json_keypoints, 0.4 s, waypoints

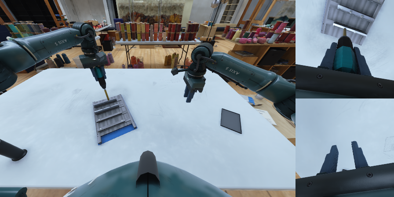R 481 -197 156, -1 -1 -100, 100 0 -1, 30. L 590 258 206, 1 1 -100, -54 84 0, 33. Base. Head 0 42. Camera 113 0 481, 74 0 -67, 0 -100 0
{"right": {"points": [483.0, -195.4, 276.2, 456.4, -197.0, 156.6, 506.1, -196.9, 155.9]}, "left": {"points": [588.7, 257.6, 326.2, 575.3, 280.9, 206.2, 604.3, 236.0, 206.2]}, "base": [0.0, 0.0, 0.000], "head": [0.001, 0.732]}

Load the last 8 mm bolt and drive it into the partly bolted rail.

{"right": {"points": [482.7, -195.5, 276.3, 456.2, -197.1, 156.7, 505.9, -197.0, 156.0]}, "left": {"points": [587.5, 257.9, 322.4, 583.2, 267.1, 202.4, 594.2, 250.0, 202.4]}, "base": [-0.1, -0.1, 0.000]}
